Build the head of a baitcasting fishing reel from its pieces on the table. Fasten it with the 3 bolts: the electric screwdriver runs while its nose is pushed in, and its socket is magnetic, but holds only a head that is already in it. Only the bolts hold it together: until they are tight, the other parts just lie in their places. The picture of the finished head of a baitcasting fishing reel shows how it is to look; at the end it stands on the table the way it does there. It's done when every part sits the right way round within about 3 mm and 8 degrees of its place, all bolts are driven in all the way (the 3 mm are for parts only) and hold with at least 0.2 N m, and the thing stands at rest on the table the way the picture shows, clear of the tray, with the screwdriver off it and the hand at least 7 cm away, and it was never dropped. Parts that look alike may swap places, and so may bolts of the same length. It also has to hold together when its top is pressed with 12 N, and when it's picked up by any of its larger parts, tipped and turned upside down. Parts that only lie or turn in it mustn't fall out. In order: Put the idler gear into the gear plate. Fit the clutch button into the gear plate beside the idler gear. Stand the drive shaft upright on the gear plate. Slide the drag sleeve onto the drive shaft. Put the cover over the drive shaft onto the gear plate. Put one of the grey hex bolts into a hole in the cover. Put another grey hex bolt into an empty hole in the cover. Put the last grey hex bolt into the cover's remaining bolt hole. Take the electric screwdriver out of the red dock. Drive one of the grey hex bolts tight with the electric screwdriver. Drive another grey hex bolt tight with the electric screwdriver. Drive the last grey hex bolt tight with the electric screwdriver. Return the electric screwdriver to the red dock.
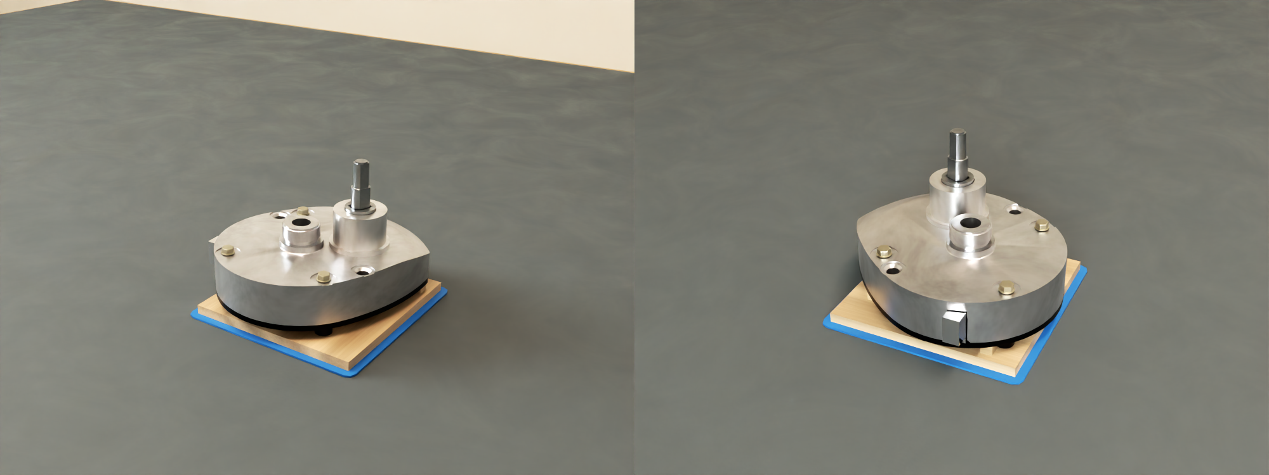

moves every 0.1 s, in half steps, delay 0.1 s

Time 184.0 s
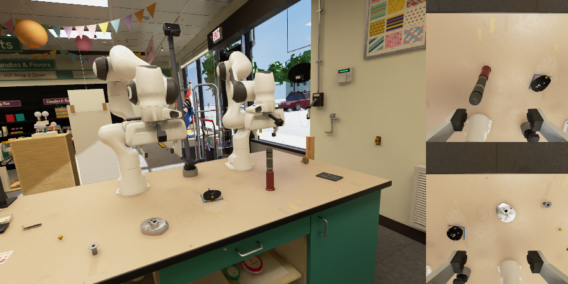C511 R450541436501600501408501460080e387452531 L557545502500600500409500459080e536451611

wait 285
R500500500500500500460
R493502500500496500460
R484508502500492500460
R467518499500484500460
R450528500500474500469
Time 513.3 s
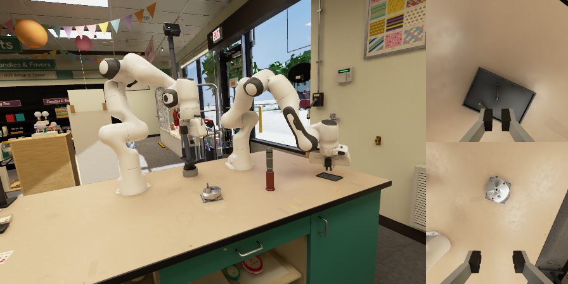C511 R474546499503600502551500414042e378451558 L654607545517595527585500447011e566479560

L504512505501500498500
L500504500
hold
hold
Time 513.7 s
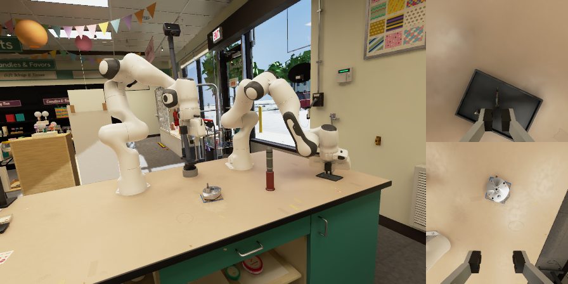C511 R474546499503600502551500414042e378451558 L654610546518594529585500447011e567482558

hold
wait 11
L502506501500502500500
L503510502500506500500
L504512505
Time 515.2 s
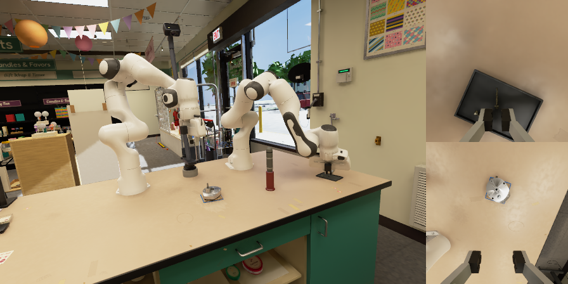C511 R474546499503600502551500414042e378451558 L655611546519594529584500445011e567483557

L503510502
L502508501
L501504503
L501504503
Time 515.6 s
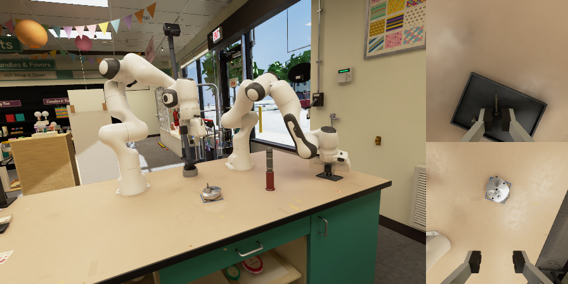C511 R474546499503600502551500414042e378451558 L655613546519594529583500445011e568484557

L502504501500502500500
L502504501
L502504501
hold
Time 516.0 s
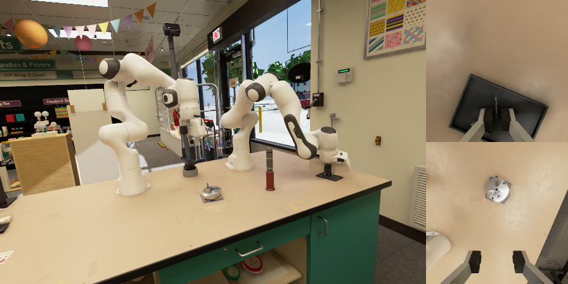C511 R474546499503600502551500414042e378451558 L655614547519594529583500444011e569484557

hold
L500500500500500500489
hold
hold
hold
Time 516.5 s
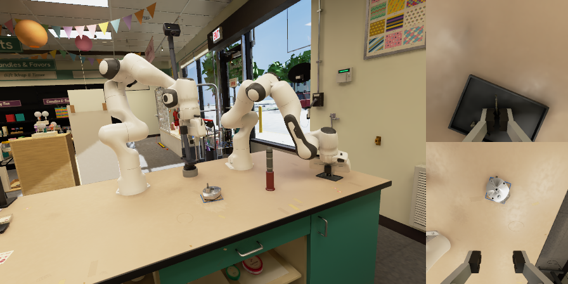C511 R474546499503600502551500414042e378451558 L655614547519594529583500444006e569484557

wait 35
L500492500
L499482502
L497462501
L497442501
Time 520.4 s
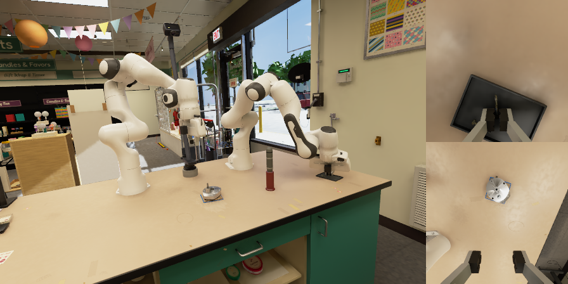C511 R474546499503600502551501414042e378451558 L655611547519594529583500444006e567482558

L491426492499502502500
L481418482498502506500
L471416471499506509500
L465418462498508513500
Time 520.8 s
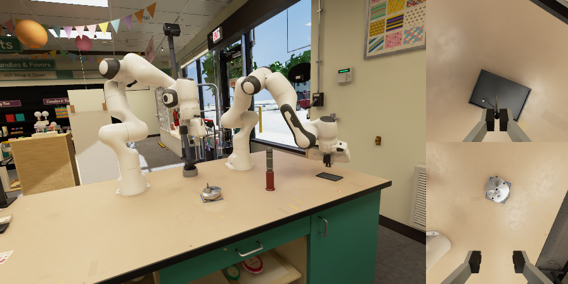C511 R474546499503600502551501414042e378451558 L652595544517595527582501443006e561471567

L458422458497510515500
L455422453497510515500
L453422452496512517500
L450422452496512517500
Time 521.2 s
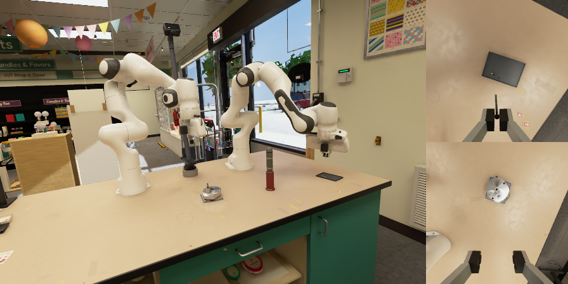C511 R474546499503600502551501414042e378451558 L645581537511597524577507437006e557463576

L446424454496512517500
L441428456497512519500
L438434456496512521500
L435440457496514521500
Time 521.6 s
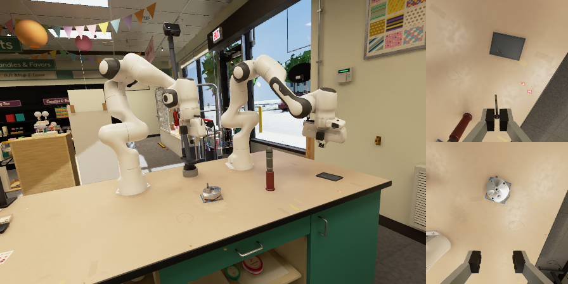C511 R474546499503600502551501414042e378451558 L633565527501598520570514430006e555457587

L429444455496516521500
L423446453494516523500
L420450451494514523500
L420456451494516523500
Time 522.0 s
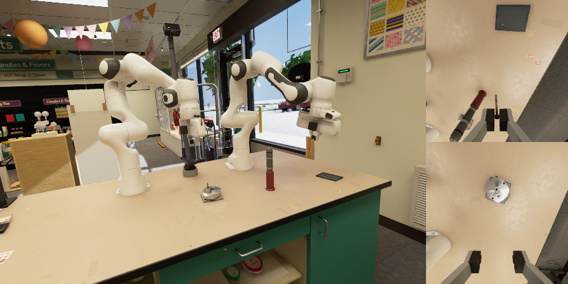C511 R474546499503600502551501414042e378451558 L618553518488598517559521422006e554455593

L415466455493518524500
L407474462493518524500
L403484469494518527500
L398490473494518527500
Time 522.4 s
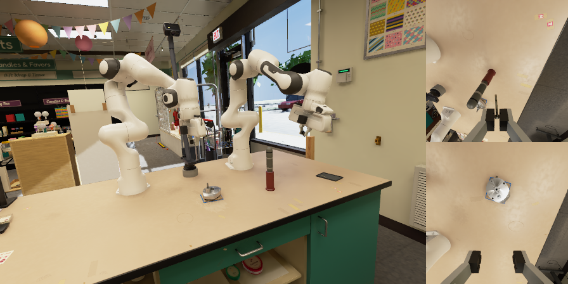C511 R474546499503600502551501414042e378451558 L601545509474595515545526415006e552454595

L394496475494518527500
L394498475492518526500
L397500482494518527500
L400500488493518529500
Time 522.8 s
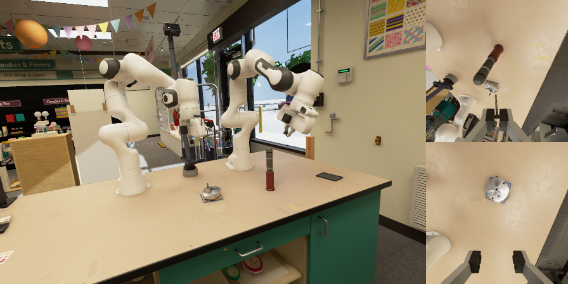C511 R474546499503600502551500414042e378451558 L576544502457589515526528408006e550454595

L399502493493518529500
L401502494492518526500
L400508498492518526500
L401516501494518527500
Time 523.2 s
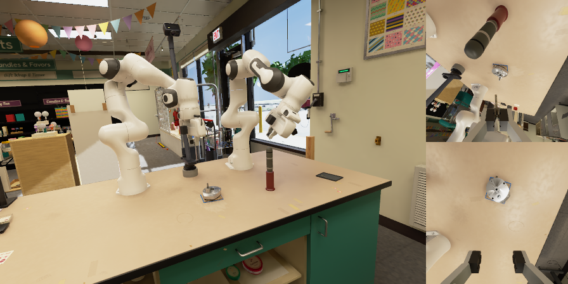C511 R474546499503600502551500414042e378451558 L555544501442580518507526404006e548454595

L402530506495518526500
L403540512495518526500
L408544515493516524500
L414546517493516524500
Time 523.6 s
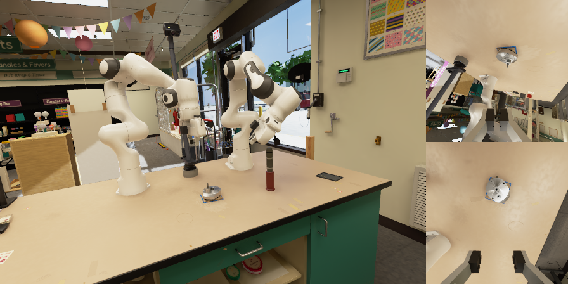C511 R474546499503600502551500414042e378451558 L534550502431569523489522403006e544455591

L417550519493516524500e473512468
L422554523494516523500
L426562528496514521500
L431568528496514521500
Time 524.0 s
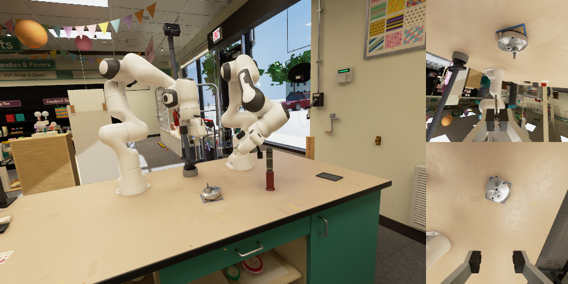C511 R474546499503600502551500414042e378451558 L518560506424559528476514404006e540457585

L434572530496514521500
L436570532495512518500
L439570529496512517500
L443570524497512515500
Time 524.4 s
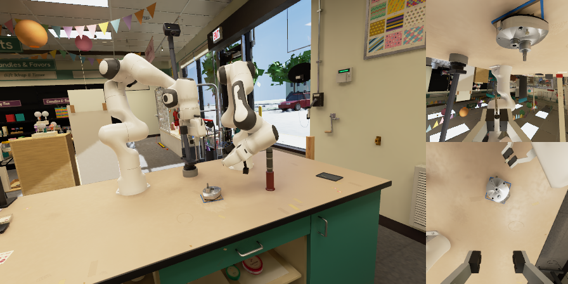C511 R474546499503600502551500414042e378451558 L502576513419547535463505407006e533464573

L456570519497508512500
L469568510497504508500
L486560507499502504500
L497550505
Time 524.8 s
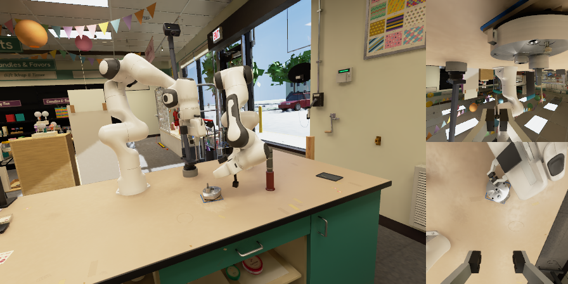C511 R474546499503600502551500414042e378451558 L494591517418541539457500410006e528472564

L503534502
L504522501
L503510499
hold
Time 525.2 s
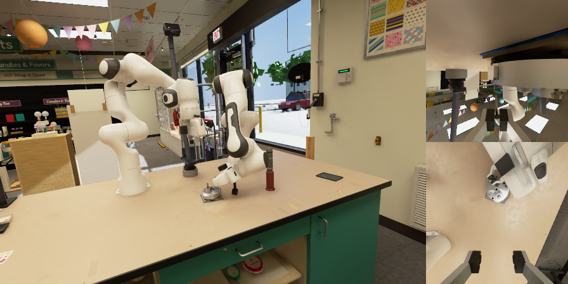C511 R474546499503600502551500414042e378451558 L494597517418541539457500410006e528475561

hold
hold
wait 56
L501504498495500504500
L504510498489500505500e495504497
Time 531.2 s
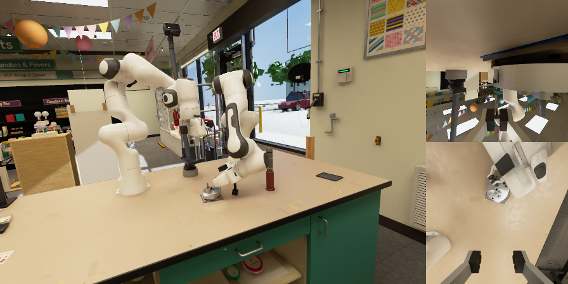C511 R474546499503600502551500414042e378451558 L494597517417541538457498410006e528475560

L503514499
L500514500497500501500
L500512500
L498508499
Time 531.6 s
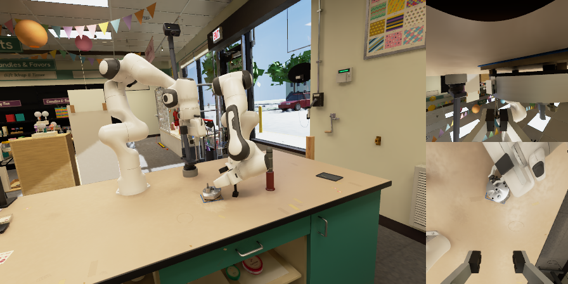C511 R474546499503600502551500414042e378451558 L494600517417541537457494410006e527477559

L500506500
L500504500
L502504501
L501506503
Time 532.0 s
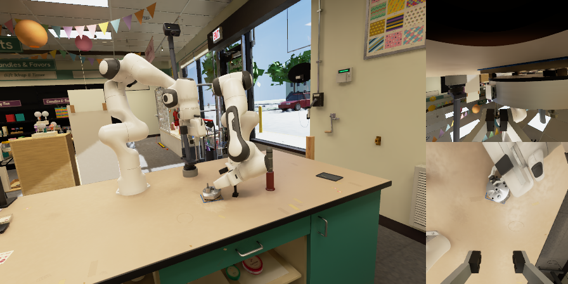C511 R474546499503600502551500414042e378451558 L494601517417541537457494410006e527477559

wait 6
L500504500
L500502500
hold
hold
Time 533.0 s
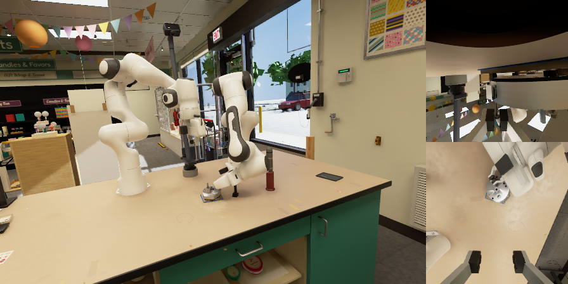C511 R474546499503600502551500414042e378451558 L494601517417541537457494410006e527477559

hold
hold
L503502499
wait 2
L502502501
hold
L501502503
L499502502
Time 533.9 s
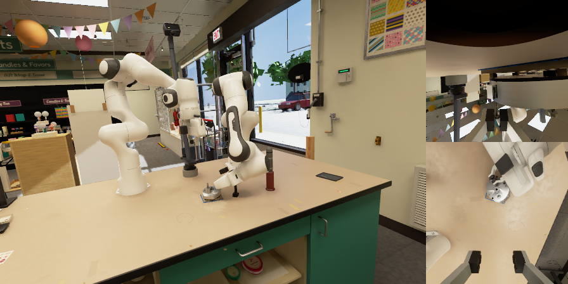C511 R474546499503600502551500414042e378451558 L495601517417541537457494410006e527477559

L497502501
hold
L498504499
L500504500
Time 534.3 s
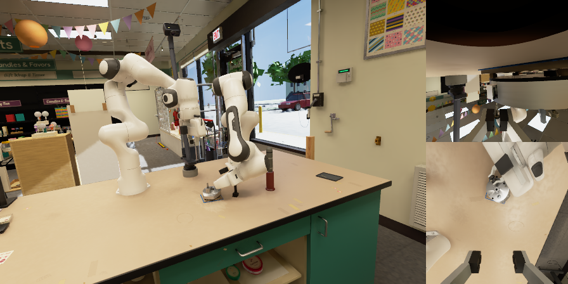C511 R474546499503600502551500414042e378451558 L494601517417541537457494410006e527477559

L502506501
hold
hold
hold
